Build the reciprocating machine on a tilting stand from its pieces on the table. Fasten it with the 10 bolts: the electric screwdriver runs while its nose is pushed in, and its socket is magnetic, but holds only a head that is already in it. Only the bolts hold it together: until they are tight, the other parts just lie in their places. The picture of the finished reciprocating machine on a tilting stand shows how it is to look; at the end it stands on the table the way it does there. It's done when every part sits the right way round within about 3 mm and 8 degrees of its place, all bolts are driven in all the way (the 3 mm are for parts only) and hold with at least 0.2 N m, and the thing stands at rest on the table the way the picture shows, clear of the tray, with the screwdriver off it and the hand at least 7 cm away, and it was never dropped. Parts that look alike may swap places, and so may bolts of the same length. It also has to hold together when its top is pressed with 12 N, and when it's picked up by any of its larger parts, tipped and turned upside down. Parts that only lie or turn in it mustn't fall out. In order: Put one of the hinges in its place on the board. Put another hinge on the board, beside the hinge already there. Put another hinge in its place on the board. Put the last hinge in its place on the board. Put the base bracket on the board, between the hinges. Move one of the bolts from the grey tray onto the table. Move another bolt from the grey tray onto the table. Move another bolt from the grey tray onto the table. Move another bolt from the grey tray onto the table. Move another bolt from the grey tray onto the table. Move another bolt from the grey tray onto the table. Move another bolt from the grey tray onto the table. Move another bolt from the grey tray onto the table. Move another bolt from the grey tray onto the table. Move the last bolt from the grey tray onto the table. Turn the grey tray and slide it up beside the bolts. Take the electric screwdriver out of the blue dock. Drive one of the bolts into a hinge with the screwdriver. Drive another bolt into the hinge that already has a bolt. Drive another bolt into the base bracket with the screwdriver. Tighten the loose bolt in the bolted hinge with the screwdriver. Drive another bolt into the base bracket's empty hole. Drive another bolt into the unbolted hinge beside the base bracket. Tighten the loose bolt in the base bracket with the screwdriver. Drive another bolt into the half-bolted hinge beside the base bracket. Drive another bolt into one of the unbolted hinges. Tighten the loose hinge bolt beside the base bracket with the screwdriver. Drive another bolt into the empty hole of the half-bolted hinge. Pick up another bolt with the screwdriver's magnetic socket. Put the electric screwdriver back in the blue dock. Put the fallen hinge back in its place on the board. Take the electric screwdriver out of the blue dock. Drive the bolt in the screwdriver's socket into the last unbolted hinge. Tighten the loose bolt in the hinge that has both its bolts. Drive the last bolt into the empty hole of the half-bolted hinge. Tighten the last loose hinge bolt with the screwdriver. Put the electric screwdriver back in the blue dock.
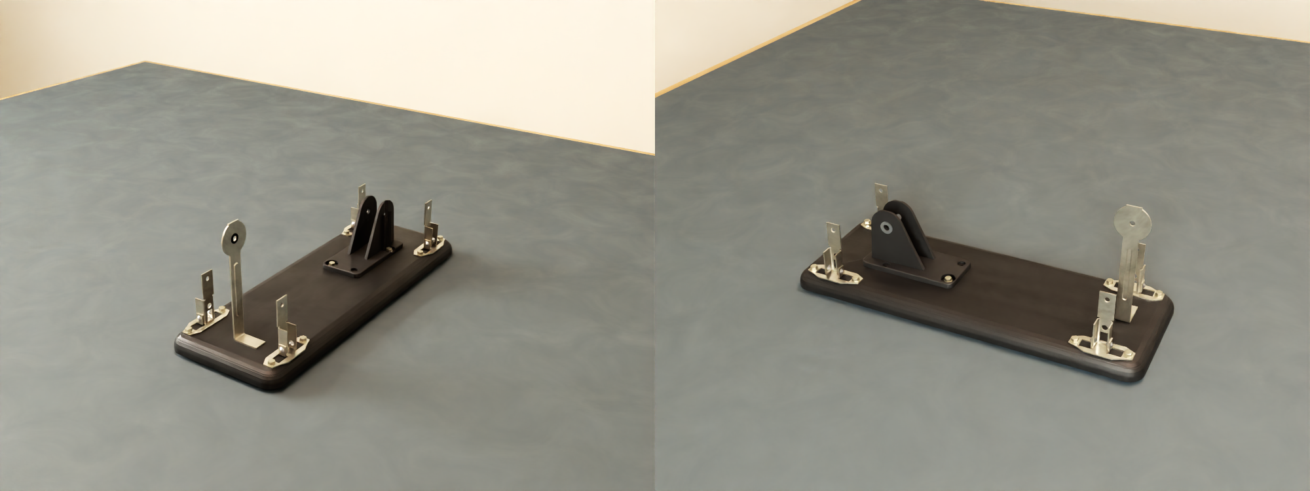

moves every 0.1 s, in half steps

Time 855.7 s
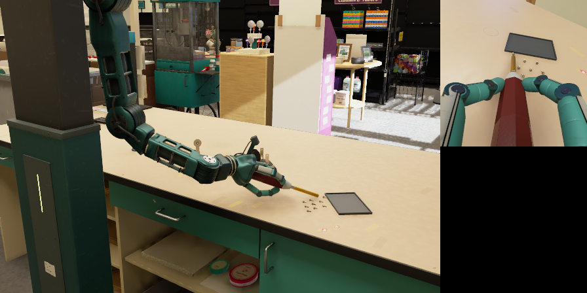C517 R543620560590543509493535406024t500478651i518511651m484509651e434570553

R494502492516500502500t499526486i484477487m520478483
R496502488520502503500t499526486i484477487m520478483
R496500488520502505500t499526486i484477487m520478483
R496504494514500503500t499526486i484477487m520478483
R498506499506500502500t499526486i484477487m520478483
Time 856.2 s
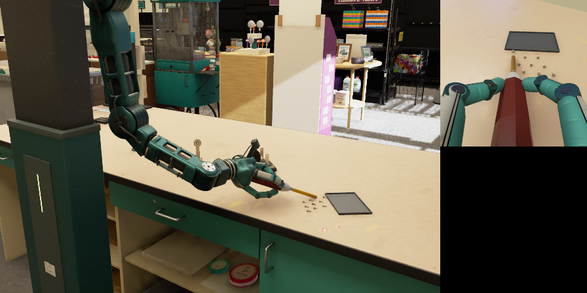C517 R542621558589544515491548413024t500478651i518511651m484509651e436570552

R504502501t499526486i484477487m520478483
R506500500t499526486i484477487m520478483
R506500500t499526486i484477487m520478483
R506500500t499526486i484477487m520478483
Rt499526486i484477487m520478483
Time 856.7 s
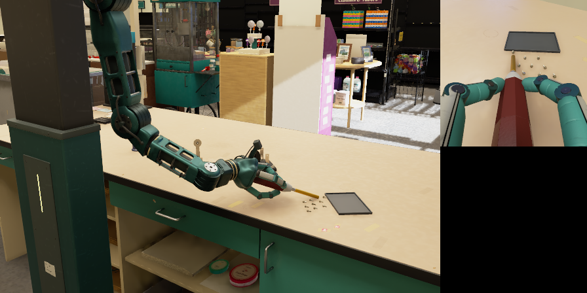C517 R543622558589544515491548413024t500478651i518511651m484509651e438569552

Rt499526486i484477487m520478483
Rt499526486i484477487m520478483
Rt499526486i484477487m520478483
Rt499526486i484477487m520478483
Rt499526486i484477487m520478483
Rt499526486i484477487m520478483
Rt499526486i484477487m520478483
Rt499526486i484477487m520478483
Rt499526486i484477487m520478483
Rt499526486i484477487m520478483
Rt499526486i484477487m520478483
Rt499526486i484477487m520478483
Rt499526486i484477487m520478483
Rt499526486i484477487m520478483
Rt499526486i484477487m520478483
Rt499526486i484477487m520478483
Rt499526486i484477487m520478483
Rt499526486i484477487m520478483
Rt499526486i484477487m520478483
Rt499526486i484477487m520478483
Rt499526486i484477487m520478483
Rt499526486i484477487m520478483
Rt499526486i484477487m520478483
Rt499526486i484477487m520478483
Rt499526486i484477487m520478483
Rt499526486i484477487m520478483
Rt499526486i484477487m520478483
Rt499526486i484477487m520478483
Rt499526486i484477487m520478483
Rt499526486i484477487m520478483
Rt499526486i484477487m520478483
Rt499526486i484477487m520478483
Rt499526486i484477487m520478483
Rt499526486i484477487m520478483
R500498500t499526486i484477487m520478483
R504498501t499526486i484477487m520478483
R508498501t499526486i484477487m520478483
R512498502t499526486i484477487m520478483
R512500502t499526486i484477487m520478483
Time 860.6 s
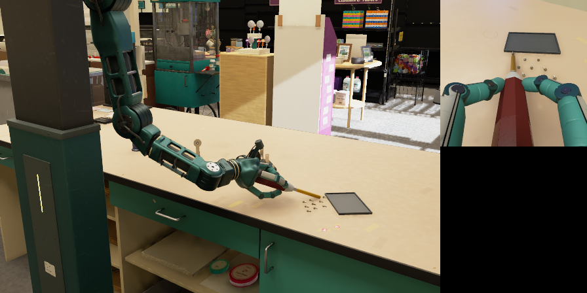C517 R545622558588544515491548413024t500479651i518511651m484509651e439569551

R510500501t499526486i484477487m520478483
R508498501t499526486i484477487m520478483
R506498502t499526486i484477487m520478483
R506498502t499526486i484477487m520478483
R504500499t499526486i484476487m520478483
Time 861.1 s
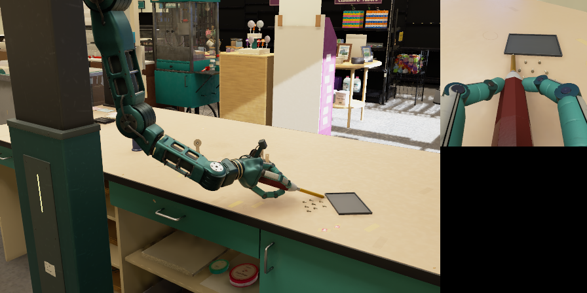C517 R547622559588544515491548413024t500479651i518511651m484509651e441569551

R504500499t499526486i484476487m520478483
Rt499526486i484476487m520478483
Rt499526486i484477487m520478483
R503498499t499525486i484477487m520478483
R498496499t499525486i484477487m520478483
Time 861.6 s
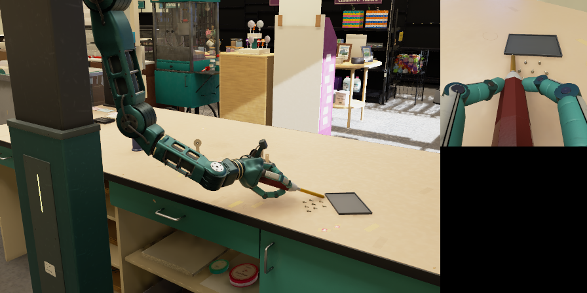C517 R547622559588544515491548413024t500478651i518511651m484509651e442569551

R492494497t499526486i484477487m520478483
R486492497t499526486i484476487m520478483
R482492498t499525486i484476487m520478483
R482496498t499525486i484476487m520478483
R488498498t499525486i484476487m520478483
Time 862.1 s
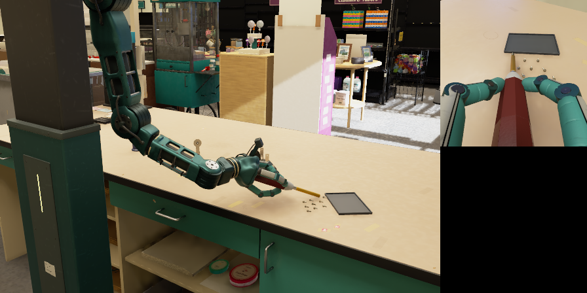C517 R544621558588544515491548413024t500478651i518511651m484509651e438569552

R492500499t499526486i484476487m520478483
R496498501t499525486i484476487m520478483
Rt499525486i484476487m520478483
R498498499t499525486i484476487m520478483
Rt499525486i484476487m520478483
Rt499525487i484476487m520478483
Rt499525487i484476487m520478483
Rt499525486i484476487m520478483
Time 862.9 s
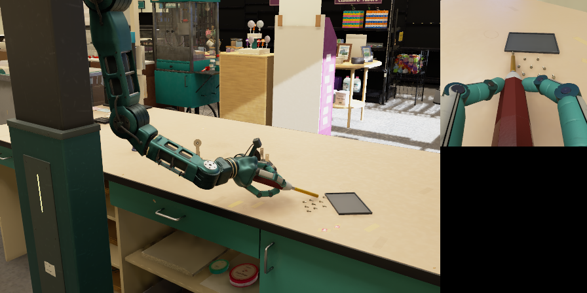C517 R543621558588544515491548413024t500478651i518511651m484509651e437570552

Rt499525486i484476487m520478483
Rt499525486i484476487m520478483
Rt499525487i484476487m520478483
Rt499525487i484476487m520478483
Rt499525487i484476487m520478483
Rt499525487i484476487m520478483
Rt499525486i484476487m520478483
Rt499525486i484476487m520478483
Rt499525487i484476487m520478483
Rt499525487i484476487m520478483
Rt499525487i484476487m520478483
Rt499525487i484476487m520478483
Rt499525487i484476487m520478483
Rt499525487i484476487m520478483
Rt499525487i484476487m520478483
Rt499525487i484476487m520478483
Rt499525487i484476487m520478483
Rt499525487i484476487m520478483
Rt499525487i484476487m520478483
Rt499525487i484476487m520478483
Rt499525487i484476487m520478483
Rt499525487i484476487m520478483
Rt499525487i484476487m520478483
Rt499525487i484476487m520478483
Rt499525487i484476487m520478483
Rt499525487i484476487m520478483
Rt499525487i484476487m520478483
Rt499525487i484476487m520478483
R498498499508502501500t499525487i484476487m520478483
R499500497518506502500t499525487i484476487m520478483
R498500495526508505500t499525487i484476487m520478483
R498500495528508506500t499525487i484476487m520478483
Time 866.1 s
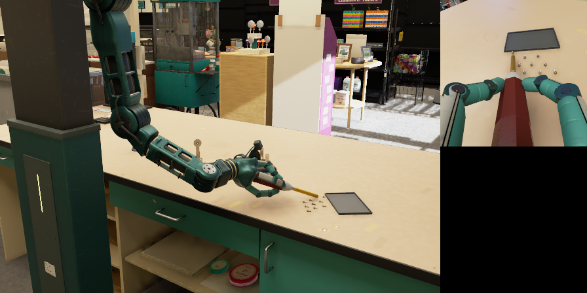C517 R543621557588544518486560421024t500478651i518511651m484509651e437569552

R496500494528508506500t499525487i484476487m520478483
R495500496528508506500t499526487i484476487m520478483
R497500497521506505500t499526487i484476487m520478483
R501504498t499525487i484476487m520478483
Rt499525486i484476487m520478483
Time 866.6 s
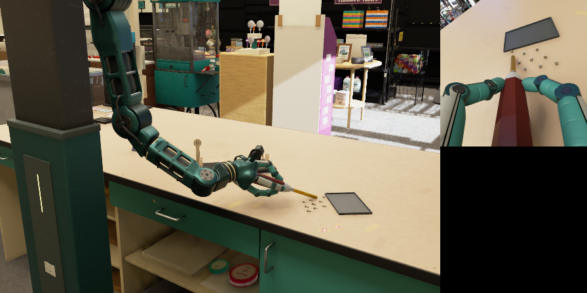C517 R542621556587544521480572433024t500479651i518511651m484509651e438569551

R506502502t499525486i484476487m520478483
R508500503t499525486i484476487m520478483
R506498502t499525486i484476487m520478483
R502498501t499525487i484476487m520478483
Rt499525487i484476487m520478483
R500500500t499525487i484476487m520478483
Rt499525486i484476487m520478483
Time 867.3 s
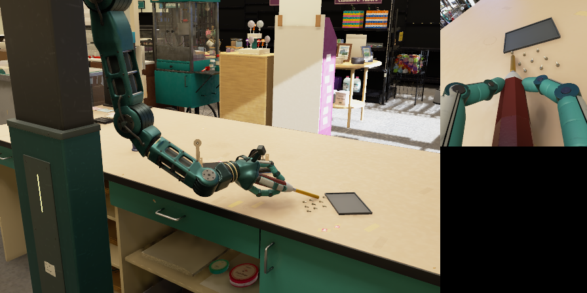C517 R544622557587544521480571433024t500479651i518511651m484509651e440569551

Rt499525486i484476487m520478483
Rt499525486i484476487m520478483
Rt499525487i484476487m520478483
Rt499525487i484476487m520478483
Rt499525486i484476487m520478483
Rt499525486i484476487m520478483
Rt499525486i484476487m520478483
Rt499525487i484476487m520478483
Rt499525487i484476487m520478483
Rt499525486i484476487m520478483
Rt499525486i484476487m520478483
Rt499525486i484476487m520478483
Rt499525487i484476487m520478483
Rt499525487i484476487m520478483
Rt499525486i484476487m520478483
Rt499525486i484476487m520478483
Rt499525486i484476487m520478483
Rt499525487i484476487m520478483
Rt499525487i484476487m520478483
Rt499525486i484476487m520478483
Rt499525486i484476487m520478483
Rt499525486i484476487m520478483
Rt499525486i484476487m520478483
Rt499525487i484476487m520478483
Rt499525487i484476487m520478483
Rt499525486i484476487m520478483
Rt499525486i484476487m520478483
Rt499525486i484476487m520478483
Rt499525486i484476487m520478483
Rt499525487i484476487m520478483
Rt499525487i484476487m520478483
Rt499525486i484476487m520478483
R502500501t499525486i484476487m520478483
R506500500t499525486i484476487m520478483
R510500501t499525486i484476487m520478483
R512500502t499525487i484476487m520478483
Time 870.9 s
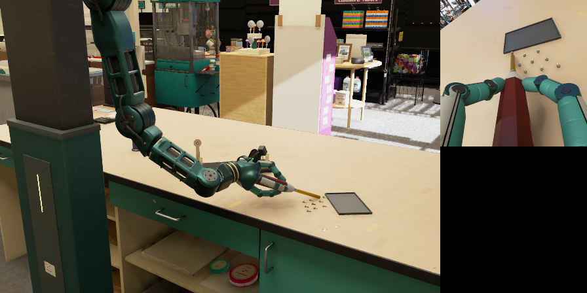C517 R545622557587544521480572433024t500479651i518511651m484509651e441569550

R512498502t499525487i484476487m520478483
R510498501t499525487i484476487m520478483
R508500503t499525486i484476487m520478483
R506500502t499525486i484476487m520478483
R504498501t499525486i484476487m520478483
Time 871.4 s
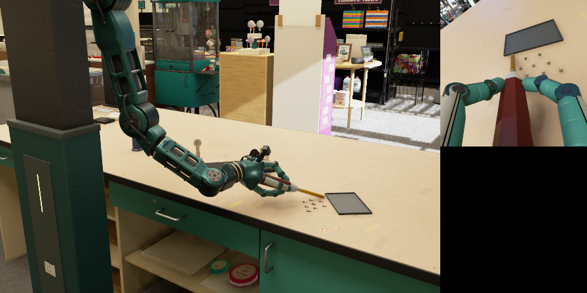C517 R547622558587544521480572433024t500479651i518511651m484509651e444568550

R506498502t499525487i484476487m520478483
Rt499525487i484476487m520478483
Rt499525487i484476487m520478483
Rt499525486i484476487m520478483
R500498500t499525486i484476487m520478483
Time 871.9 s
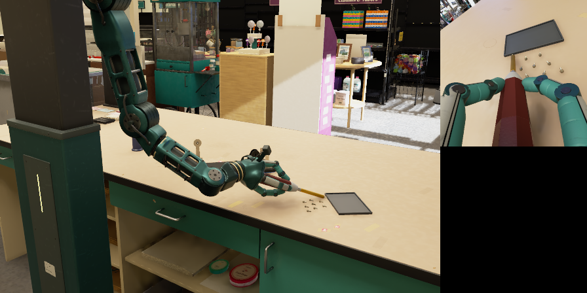C517 R548622558587544521480572433024t500479651i518511651m484509651e444568550

R496496499t499525486i484476487m520478483
R491494497t499525487i484476487m520478483
R484494497t499525487i484476487m520478483
R482494498t499525486i484476487m520478483
R484496497t499525486i484476487m520478483
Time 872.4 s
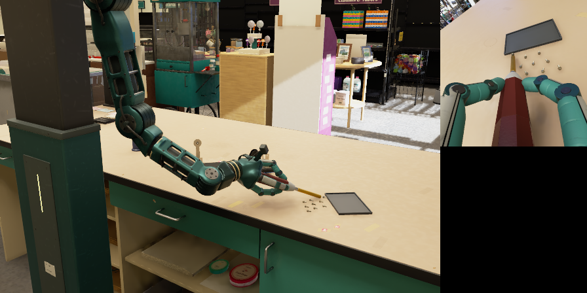C517 R545621557587544521480571433024t500479651i518511651m484509651e440569551

R489498496t499525486i484476487m520478483
Rt499525486i484476486m520478483
R497498501t499525486i484476486m520478483
Rt499525486i484476487m520478483
Rt499525486i484476487m520478483
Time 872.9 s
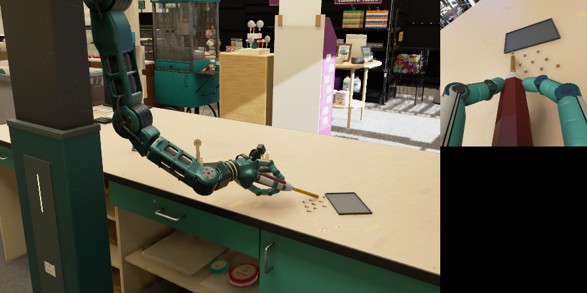C517 R543621557587544521480571433024t500479651i518511651m484509651e439569551

R500498500t499525486i484476487m520478483
Rt499525486i484476486m520478483
Rt499525486i484476486m520478483
Rt499525486i484476486m520478483
Rt499525486i484476487m520478483
Rt499525486i484476487m520478483
Rt499525486i484476486m520478483
Rt499525486i484476486m520478483
Rt499525486i484476486m520478483
Rt499525486i484476486m520478483
Rt499525486i484476486m520478483
Rt499525486i484476486m520478483
Rt499525486i484476486m520478483
Rt499525486i484476486m520478483
Rt499525486i484476486m520478483
Rt499525486i484476486m520478483
Rt499525486i484476486m520478483
Rt499525486i484476486m520478483
Rt499525486i484476486m520478483
Rt499525486i484476486m520478483
Rt499525486i484476486m520478483
Rt499525486i484476486m520478483
Rt499525486i484476486m520478483
Rt499525486i484476486m520478483
Rt499525486i484476486m520478483
Rt499525486i484476486m520478483
Rt499525486i484476486m520478483
Rt499525486i484476486m520478483
Rt499525486i484476486m520478483
Rt499525486i484476486m520478483
Rt499525486i484476486m520478483
R503498497t499525486i484476486m520478483
R510496489t499525486i484476486m520478483
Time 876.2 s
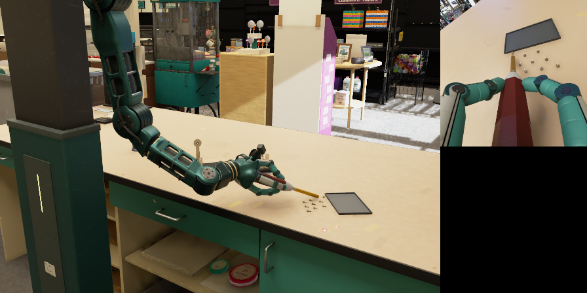C517 R544621557587544521480571433024t500479651i518511651m484509651e439569551

R518496485501502498500t499525486i484476486m520478483
R519500490t499525486i484476486m520478483
R517502495t499525486i484476486m520478483
R515502501t499525486i484476486m520478483
R511500504t499525486i484476486m520478483
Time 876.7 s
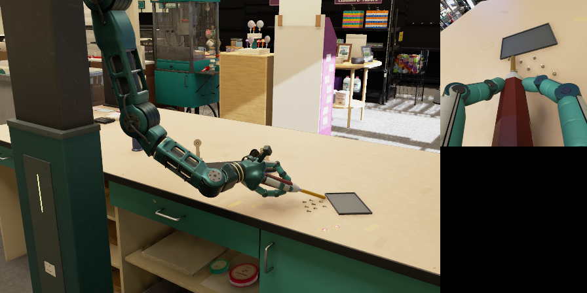C517 R548621555588543520480572434024t500479651i518511651m484509651e445568549

R505500504t499525486i484476486m520478483
R499500504t499525486i484476486m520478483
R498498506t499525486i484476486m520478483
R497498508t499525486i484476486m520478483
R497498508t499525486i484476486m520478483
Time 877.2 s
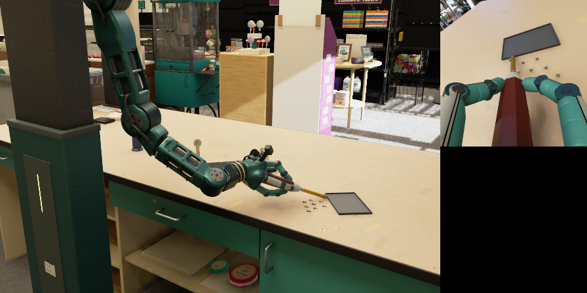C517 R549621556588544520480572433024t500479651i518511651m484509651e445568549

Rt499525486i484476486m520478483
Rt499525486i484476486m520478483
Rt499525486i484476486m520478483
R499498496t499525486i484476486m520478483
R496498494t499525486i484476486m520478483
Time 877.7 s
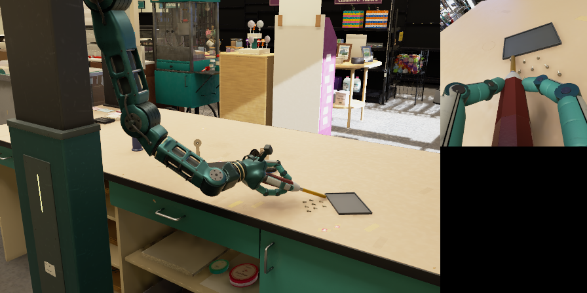C517 R549621556588544520480572433024t500479651i518511651m484509651e445568549

R487494493t499525486i484476486m520478483
R477494498t499525486i484476486m520478483
R469496508t499525486i484476486m520478483
R471500515t499525486i484476486m520478483
R484500509t499525486i484476486m520478483
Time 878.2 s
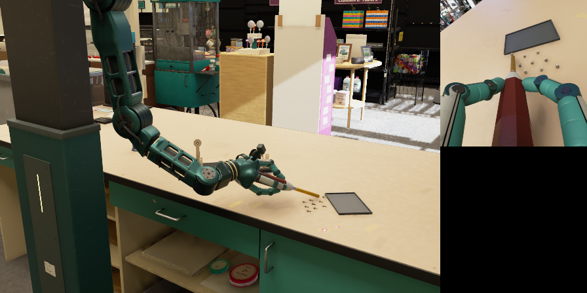C517 R543620557588544520480572433024t500479651i518511651m484509651e438569551

Rt499525486i484476486m520478483
Rt499525486i484476486m520478483
R500498500t499525486i484476486m520478483
Rt499525486i484476486m520478483
Rt499525486i484476486m520478483
